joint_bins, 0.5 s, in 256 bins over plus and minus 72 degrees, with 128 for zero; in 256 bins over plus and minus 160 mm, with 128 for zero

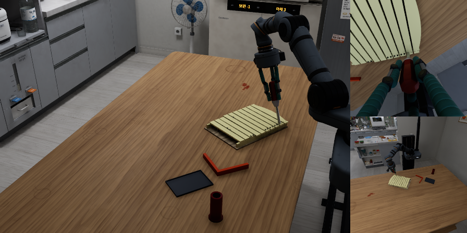R joints 22 27 49 65 -39 103 103, 420 -365 147, -30 17 -94, -6 -99 -16, 32. Torso joints 710. Base. Camera 192 1249 945, 34 -80 -49, -92 -39 -2

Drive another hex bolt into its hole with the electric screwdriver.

130 125 126 124 126 134 125 39 128 128 128 128
